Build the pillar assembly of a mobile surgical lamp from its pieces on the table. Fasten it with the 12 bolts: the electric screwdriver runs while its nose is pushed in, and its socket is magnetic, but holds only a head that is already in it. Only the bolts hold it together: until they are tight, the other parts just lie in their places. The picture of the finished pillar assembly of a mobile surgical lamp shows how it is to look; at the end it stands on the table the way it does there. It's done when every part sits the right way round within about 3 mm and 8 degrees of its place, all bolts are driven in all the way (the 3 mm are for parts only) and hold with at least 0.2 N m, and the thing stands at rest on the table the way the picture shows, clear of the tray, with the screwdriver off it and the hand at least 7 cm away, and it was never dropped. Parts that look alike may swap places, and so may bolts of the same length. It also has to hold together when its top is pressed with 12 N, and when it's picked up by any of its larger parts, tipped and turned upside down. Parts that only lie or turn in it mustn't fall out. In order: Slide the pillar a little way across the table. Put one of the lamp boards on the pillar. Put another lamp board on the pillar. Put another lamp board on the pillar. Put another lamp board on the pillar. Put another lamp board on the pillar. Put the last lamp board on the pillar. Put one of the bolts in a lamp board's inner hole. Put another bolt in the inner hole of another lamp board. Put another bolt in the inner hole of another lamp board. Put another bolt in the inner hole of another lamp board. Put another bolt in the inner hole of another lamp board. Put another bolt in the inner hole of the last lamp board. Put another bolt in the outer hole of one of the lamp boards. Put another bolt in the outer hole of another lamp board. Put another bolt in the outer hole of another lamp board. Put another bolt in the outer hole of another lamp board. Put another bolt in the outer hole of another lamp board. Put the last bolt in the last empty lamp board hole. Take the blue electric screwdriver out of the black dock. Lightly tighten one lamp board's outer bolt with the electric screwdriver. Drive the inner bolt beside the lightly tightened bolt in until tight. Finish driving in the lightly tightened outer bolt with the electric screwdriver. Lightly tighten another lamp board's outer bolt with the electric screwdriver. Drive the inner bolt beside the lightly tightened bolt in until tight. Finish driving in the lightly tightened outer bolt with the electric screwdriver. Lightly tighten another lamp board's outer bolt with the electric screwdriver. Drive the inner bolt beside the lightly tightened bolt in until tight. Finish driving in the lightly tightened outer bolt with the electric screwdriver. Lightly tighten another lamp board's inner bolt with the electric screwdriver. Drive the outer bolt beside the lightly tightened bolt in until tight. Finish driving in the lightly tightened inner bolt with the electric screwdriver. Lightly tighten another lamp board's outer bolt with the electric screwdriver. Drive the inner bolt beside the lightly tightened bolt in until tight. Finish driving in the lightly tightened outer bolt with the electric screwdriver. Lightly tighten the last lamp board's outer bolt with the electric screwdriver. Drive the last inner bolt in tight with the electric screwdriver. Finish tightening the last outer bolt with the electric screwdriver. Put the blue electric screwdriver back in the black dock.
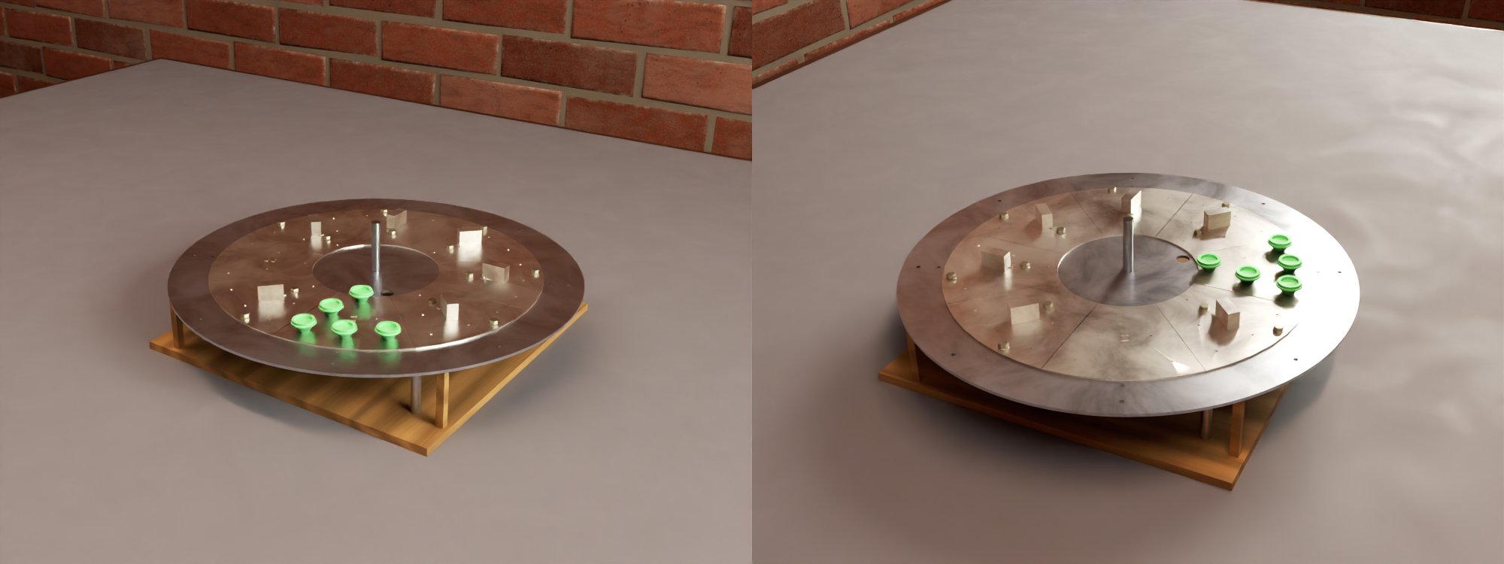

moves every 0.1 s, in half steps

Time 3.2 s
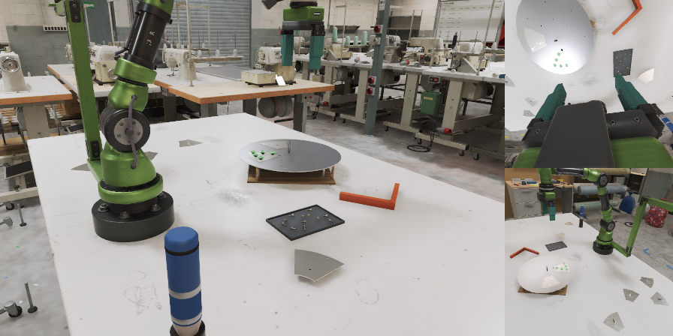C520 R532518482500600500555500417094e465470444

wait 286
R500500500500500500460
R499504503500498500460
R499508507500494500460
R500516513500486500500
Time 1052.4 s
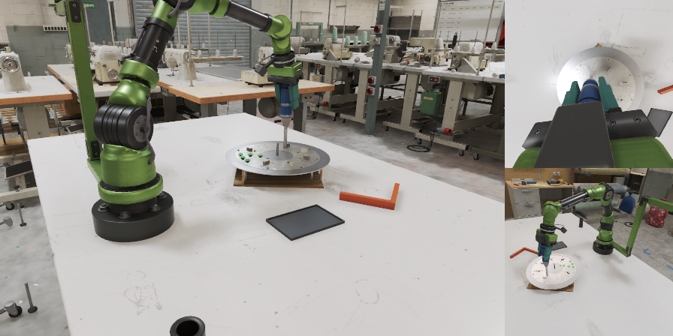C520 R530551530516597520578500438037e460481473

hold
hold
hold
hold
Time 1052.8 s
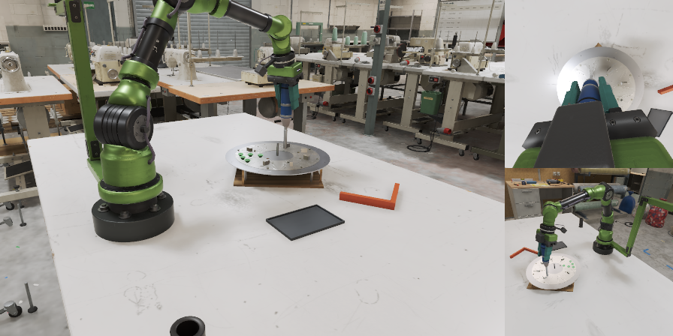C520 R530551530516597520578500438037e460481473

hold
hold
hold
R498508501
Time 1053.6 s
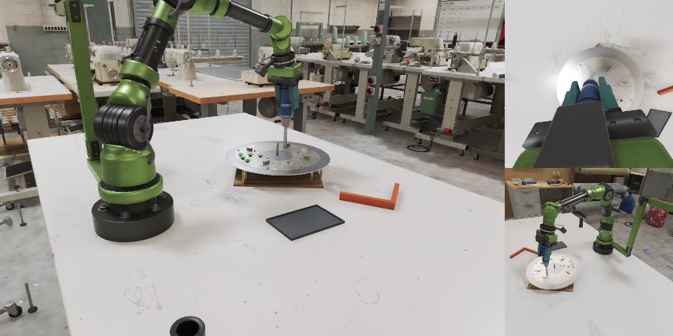C520 R530552530516597520579500438037e460481473

hold
R497510499
hold
hold
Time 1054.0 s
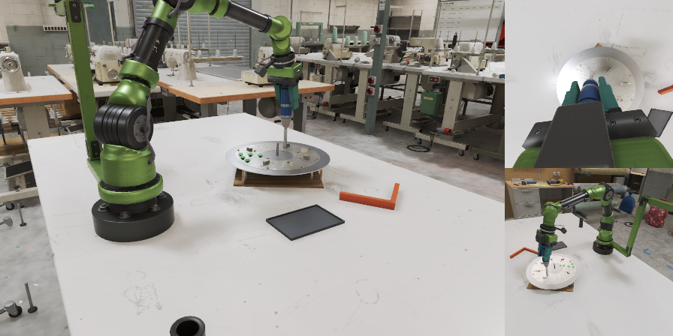C520 R530552530517597520578499438037e460481473

hold
hold
hold
hold
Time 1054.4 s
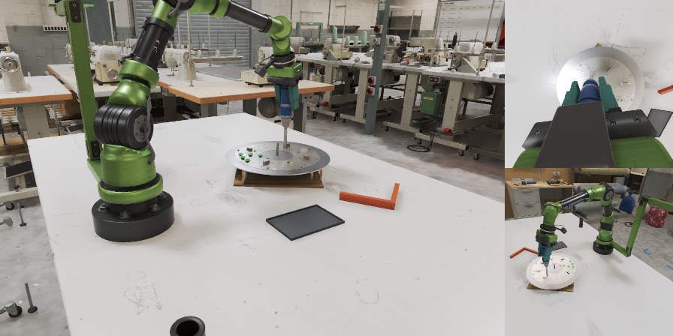C520 R530552530517597520578499438037e460481473

hold
hold
hold
hold
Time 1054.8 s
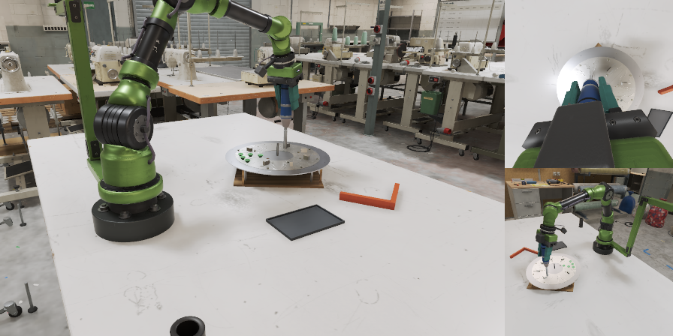C520 R530552530517597520578499438037e460481473

hold
hold
hold
hold
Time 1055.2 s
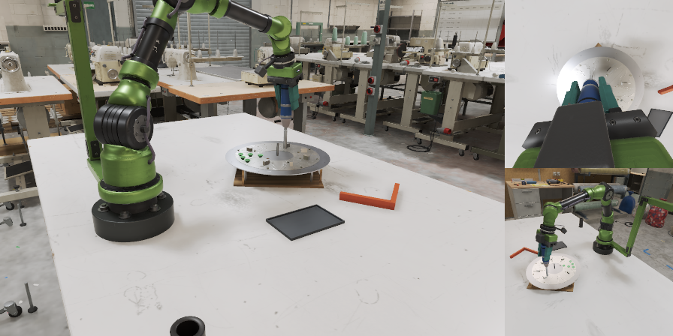C520 R530552530517597520578499438037e460481473

hold
hold
hold
hold
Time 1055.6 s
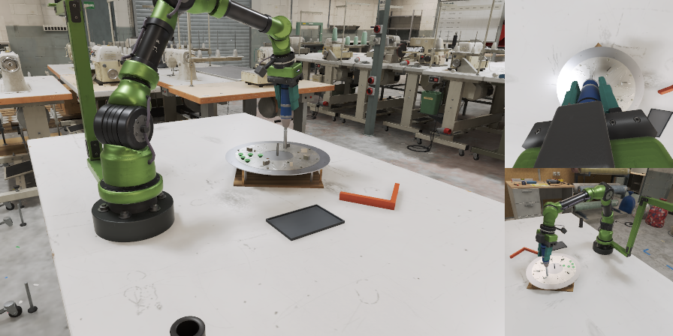C520 R530552530517597520578499438037e460481473

hold
hold
R500504500
R500496500
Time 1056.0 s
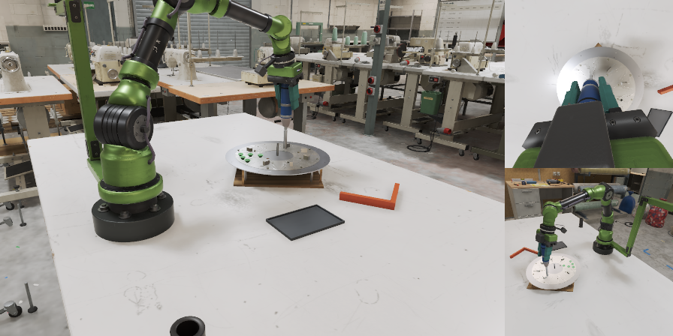C520 R530551530516597520578500438037e460481473

R499494498
R499496498
R500494500
hold
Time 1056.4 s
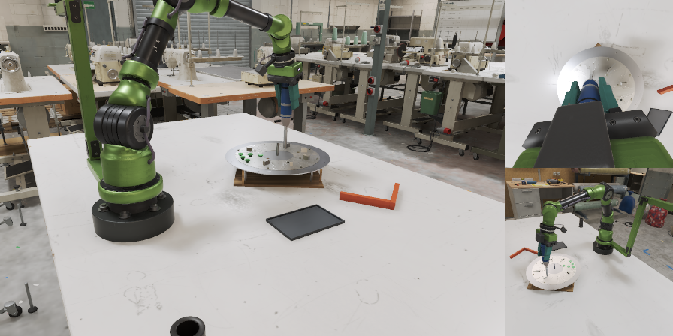C520 R530551530516597520578500438037e460481473

R499492498
R499490498
hold
R501496502
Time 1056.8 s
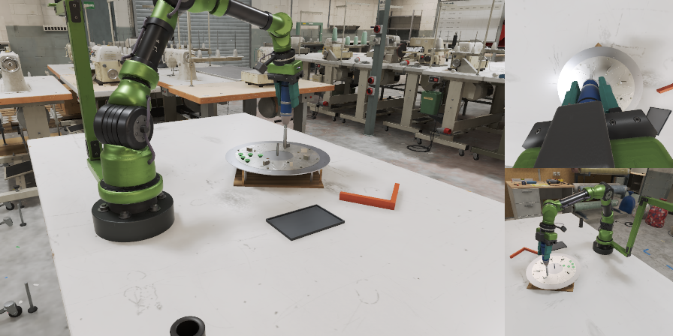C520 R530550530516597520578500438037e460480473

hold
R500498500
R499498498
R497498499
hold
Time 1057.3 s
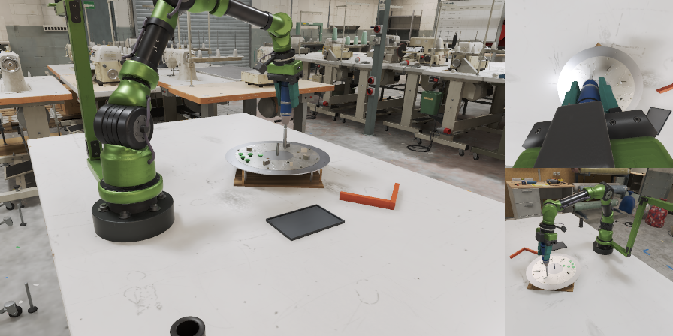C520 R530550530516597520578500438037e460480473

R500496500
hold
R502494499
hold
